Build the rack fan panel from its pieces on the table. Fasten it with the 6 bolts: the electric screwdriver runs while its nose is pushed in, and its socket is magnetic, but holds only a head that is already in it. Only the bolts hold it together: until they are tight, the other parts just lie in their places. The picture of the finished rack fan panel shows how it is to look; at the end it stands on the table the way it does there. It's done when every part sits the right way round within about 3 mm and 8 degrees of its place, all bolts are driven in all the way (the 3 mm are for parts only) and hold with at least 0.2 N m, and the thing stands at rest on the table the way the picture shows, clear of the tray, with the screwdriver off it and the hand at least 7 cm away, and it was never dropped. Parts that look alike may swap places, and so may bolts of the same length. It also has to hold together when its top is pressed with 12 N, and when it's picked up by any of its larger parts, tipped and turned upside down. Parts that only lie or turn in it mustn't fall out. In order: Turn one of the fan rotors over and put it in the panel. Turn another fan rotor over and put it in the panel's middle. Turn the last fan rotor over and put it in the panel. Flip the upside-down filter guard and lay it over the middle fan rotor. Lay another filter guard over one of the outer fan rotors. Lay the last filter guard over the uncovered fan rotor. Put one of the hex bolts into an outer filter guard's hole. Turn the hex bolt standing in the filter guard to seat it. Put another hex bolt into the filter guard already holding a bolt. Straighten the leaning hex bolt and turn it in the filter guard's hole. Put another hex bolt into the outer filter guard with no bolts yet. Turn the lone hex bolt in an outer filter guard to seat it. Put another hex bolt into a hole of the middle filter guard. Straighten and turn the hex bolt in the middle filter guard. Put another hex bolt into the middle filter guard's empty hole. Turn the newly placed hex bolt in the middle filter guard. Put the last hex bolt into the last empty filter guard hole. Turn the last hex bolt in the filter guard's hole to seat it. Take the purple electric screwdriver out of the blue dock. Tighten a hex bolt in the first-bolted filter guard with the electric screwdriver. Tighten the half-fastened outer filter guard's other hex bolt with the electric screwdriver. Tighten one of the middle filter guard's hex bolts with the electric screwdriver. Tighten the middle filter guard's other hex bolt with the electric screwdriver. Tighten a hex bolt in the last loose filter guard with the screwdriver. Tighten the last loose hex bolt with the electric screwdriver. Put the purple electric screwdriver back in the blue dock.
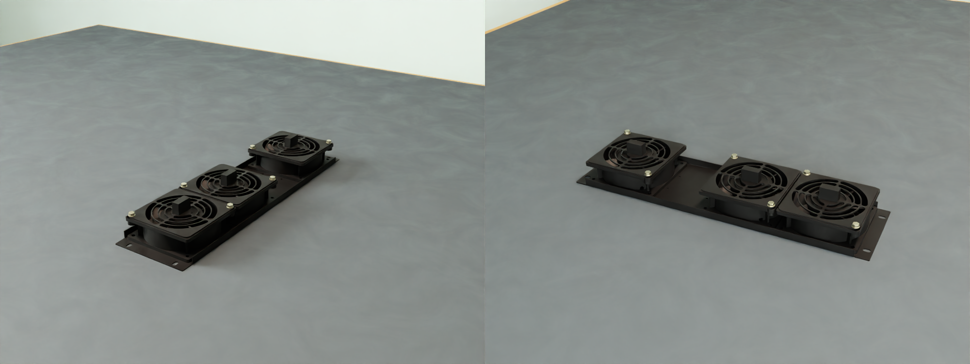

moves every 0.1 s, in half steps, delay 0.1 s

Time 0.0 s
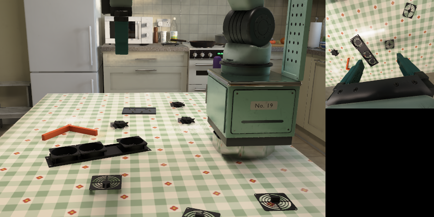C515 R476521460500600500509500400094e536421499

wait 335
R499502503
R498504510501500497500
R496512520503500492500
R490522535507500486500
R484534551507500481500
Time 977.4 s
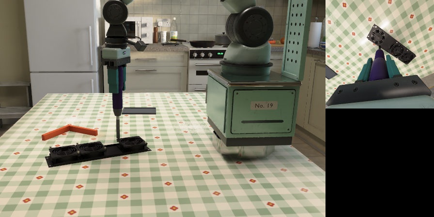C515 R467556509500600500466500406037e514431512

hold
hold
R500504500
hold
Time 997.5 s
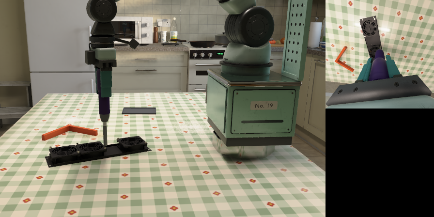C515 R460554487500600500543500410037e511434504

hold
R500500500
R500500500
R500502500
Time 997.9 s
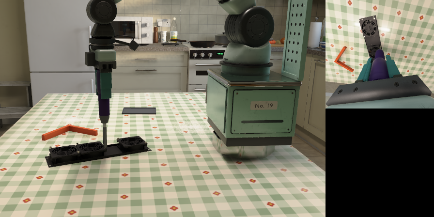C515 R460555487500600500543500410037e510434504

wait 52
R500504500
hold
hold
R500504500
hold
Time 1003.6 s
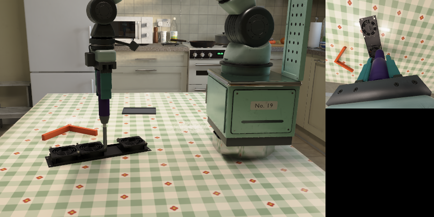C515 R460555487500600500543500410037e510435504

hold
hold
R500504500
hold
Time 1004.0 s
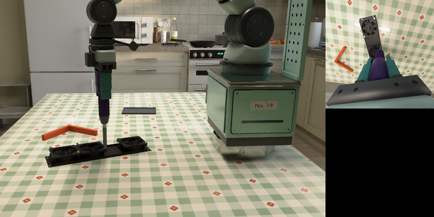C515 R460555487499600500543500410037e510435504

hold
R500506500
hold
R502502499
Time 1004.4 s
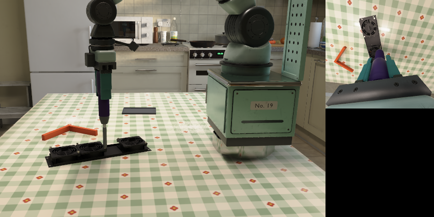C515 R460556487500600500543500410037e510435504

R502502499
R500504500
hold
R500504500
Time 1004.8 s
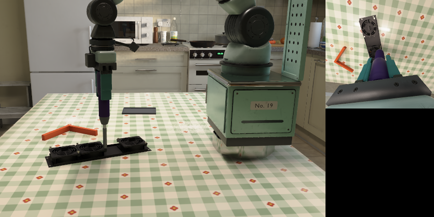C515 R460556487499600500543500410037e510435504

hold
hold
R501504502
hold
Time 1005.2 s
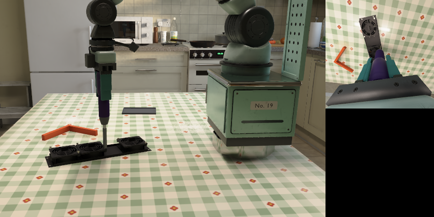C515 R460556487499600500543500410037e510435504

R500504500
hold
R502506499
hold
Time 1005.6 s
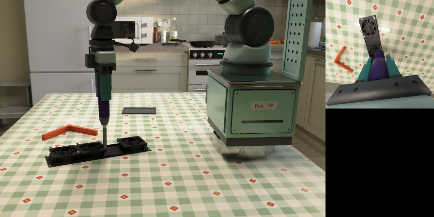C515 R460556487500600500543500410037e510435504

R500504500
hold
hold
hold
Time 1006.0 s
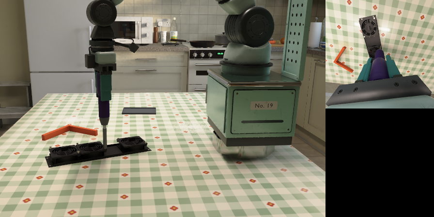C515 R460556487500600500543500410037e509435504

hold
R500506500
hold
hold
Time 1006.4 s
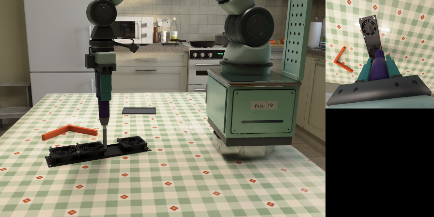C515 R460557487500600500543500410037e509435504

hold
hold
hold
hold
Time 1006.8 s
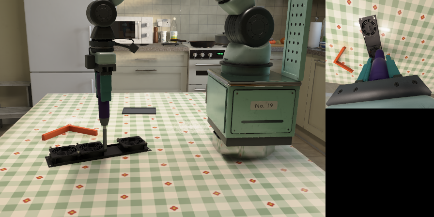C515 R460557487500600500543500410037e509435504

hold
hold
hold
hold
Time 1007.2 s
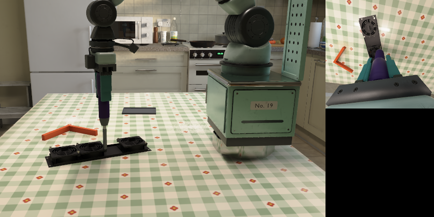C515 R460557487500600500543500410037e509435504

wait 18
R501504502499500498500
R500504504497500497500
R495504509494500496500
R492504517489500494500
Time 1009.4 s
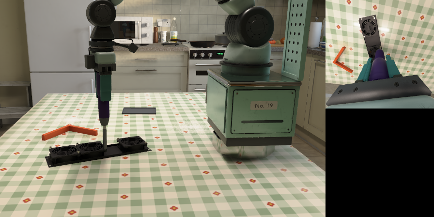C515 R459557487501600498543497410037e508436506

R489504525483500492500
R488504527481502491500
R488506526480502490500
R487508528480500490500
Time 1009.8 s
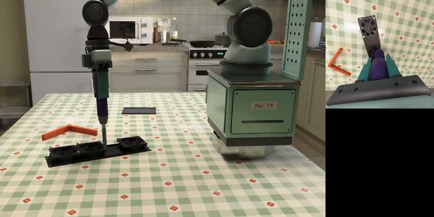C515 R457557493508598483542482411037e504438518

R487510528480500490500
R488512527480500490500
R489512525481500491500
R489514525481500491500
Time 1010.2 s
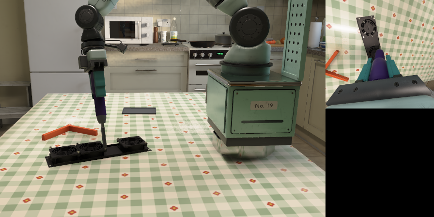C515 R454559499515593468540464416037e499445531

R490514522483500492500
R493512519486500493500
R494508511491500495500
R498502505
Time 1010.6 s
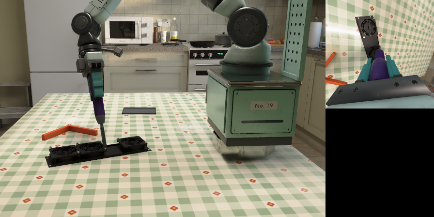C515 R452560502520589458538454420037e497450538

R500498500
R500494500
R500490500
R500490500
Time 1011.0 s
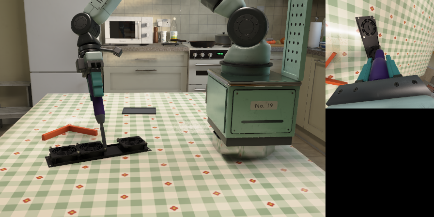C515 R452560503520588458538453420037e497450539

R500492500
hold
hold
hold
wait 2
